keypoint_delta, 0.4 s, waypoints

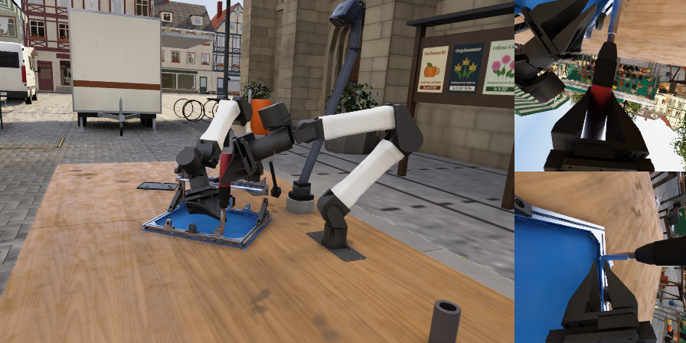R -76 352 1007, 30 61 -74, -9 -75 -65, 13. L -72 235 965, -92 40 -6, 7 0 -100, 31. Camera 408, 1 21 98, 100 -5 0

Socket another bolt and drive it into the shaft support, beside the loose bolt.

R500500500500500500500500500 L503497500497498510499498490
